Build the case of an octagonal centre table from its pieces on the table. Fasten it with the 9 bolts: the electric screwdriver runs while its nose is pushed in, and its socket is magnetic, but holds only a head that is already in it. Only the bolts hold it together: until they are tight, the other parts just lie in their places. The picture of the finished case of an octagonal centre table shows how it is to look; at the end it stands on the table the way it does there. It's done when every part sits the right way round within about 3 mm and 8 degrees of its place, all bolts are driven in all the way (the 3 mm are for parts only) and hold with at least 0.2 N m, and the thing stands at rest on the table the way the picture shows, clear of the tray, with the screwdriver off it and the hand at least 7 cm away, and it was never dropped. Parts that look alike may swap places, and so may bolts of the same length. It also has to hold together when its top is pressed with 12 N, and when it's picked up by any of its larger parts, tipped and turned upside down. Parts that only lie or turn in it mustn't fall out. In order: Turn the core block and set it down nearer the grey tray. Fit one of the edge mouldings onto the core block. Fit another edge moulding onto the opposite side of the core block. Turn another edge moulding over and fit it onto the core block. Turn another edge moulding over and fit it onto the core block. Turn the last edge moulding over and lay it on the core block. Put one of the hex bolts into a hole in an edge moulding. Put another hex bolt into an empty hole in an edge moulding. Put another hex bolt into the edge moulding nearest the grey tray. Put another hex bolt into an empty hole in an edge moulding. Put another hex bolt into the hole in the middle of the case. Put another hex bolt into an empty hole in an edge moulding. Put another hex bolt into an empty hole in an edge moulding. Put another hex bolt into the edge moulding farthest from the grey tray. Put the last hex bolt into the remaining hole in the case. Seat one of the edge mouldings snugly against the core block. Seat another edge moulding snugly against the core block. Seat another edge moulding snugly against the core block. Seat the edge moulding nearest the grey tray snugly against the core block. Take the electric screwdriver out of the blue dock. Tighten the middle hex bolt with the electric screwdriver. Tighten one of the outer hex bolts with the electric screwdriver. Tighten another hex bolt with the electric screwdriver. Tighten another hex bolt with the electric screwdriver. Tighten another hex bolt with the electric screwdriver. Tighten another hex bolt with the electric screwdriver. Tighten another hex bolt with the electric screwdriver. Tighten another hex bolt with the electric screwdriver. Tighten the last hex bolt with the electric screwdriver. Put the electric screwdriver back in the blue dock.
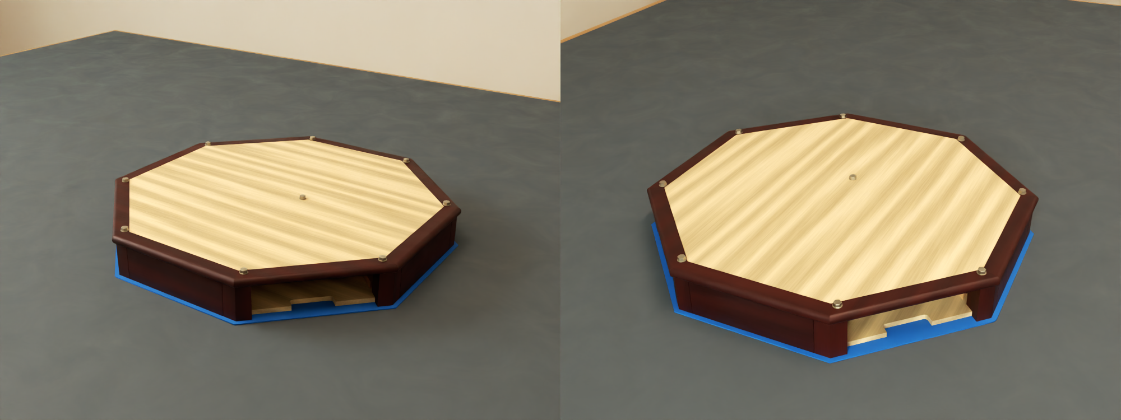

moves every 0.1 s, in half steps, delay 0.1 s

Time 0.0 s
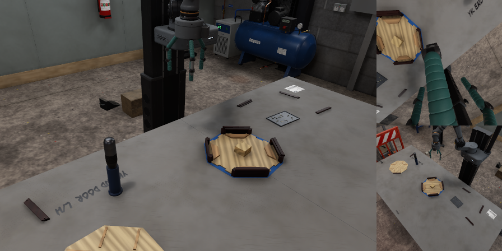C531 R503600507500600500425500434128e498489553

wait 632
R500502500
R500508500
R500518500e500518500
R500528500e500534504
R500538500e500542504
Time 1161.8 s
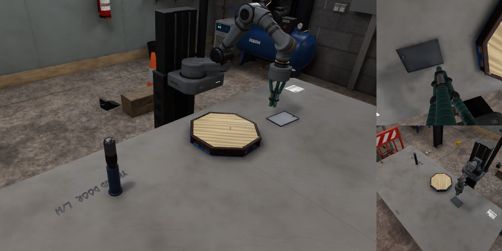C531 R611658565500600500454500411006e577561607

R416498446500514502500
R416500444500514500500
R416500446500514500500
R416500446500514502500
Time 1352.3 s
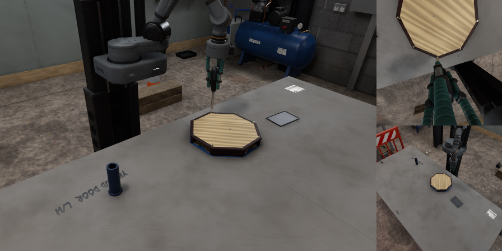C531 R536632557499600502460501408035e498515569

R498506502
hold
hold
hold
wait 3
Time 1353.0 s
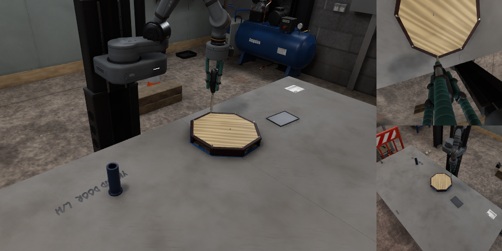C531 R535633558499600503460502409035e499515569

hold
hold
hold
hold
hold
hold
hold
hold
hold
hold
hold
hold
hold
hold
hold
hold
hold
hold
R500498498
hold
hold
hold
hold
hold
hold
hold
hold
hold
hold
hold
hold
hold
hold
hold
hold
hold
hold
hold
hold
hold
hold
hold
hold
hold
R498498500
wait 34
R500504500
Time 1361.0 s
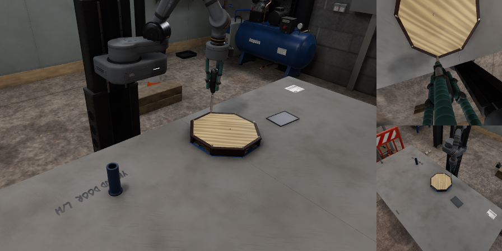C531 R535633557499600503460502409035e499515568

R500510500e500514502
R500510500
R498506500
Re500508502
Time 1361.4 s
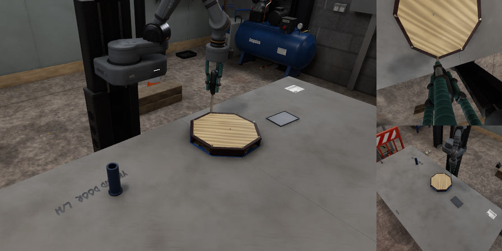C531 R535635557499600503460502409035e499517569

R498502502
hold
hold
hold
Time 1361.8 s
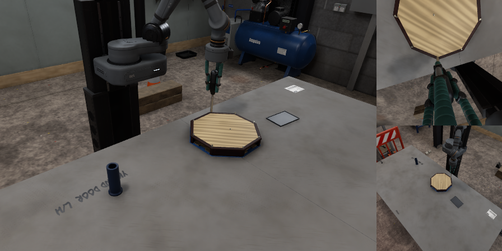C531 R535635557500600502460502409035e499517569

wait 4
R500506500
R500508500
hold
hold
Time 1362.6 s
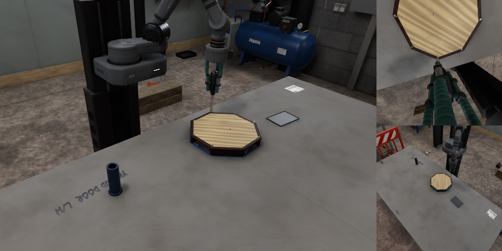C531 R535636557500600502460502408035e499518569

R500506500
hold
R500506500
hold
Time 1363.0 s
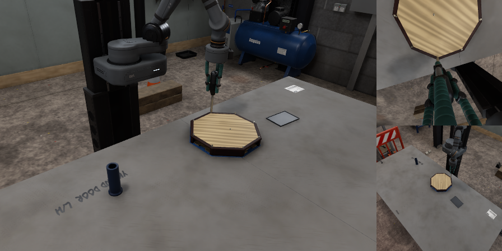C531 R535636557499600503460502408035e500518569

R500506498
hold
R502506500
hold
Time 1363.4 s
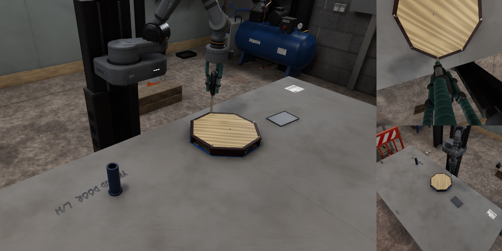C531 R535636557499600503460502409035e500518568

hold
R500506502
hold
R500506500
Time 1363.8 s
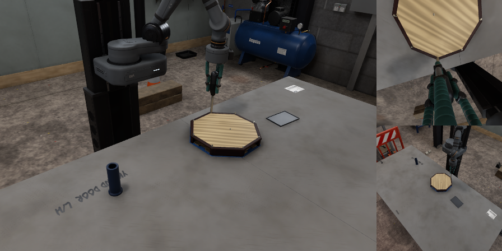C531 R535637557499600502460502409035e500518569

R500506500
hold
R500506498
hold
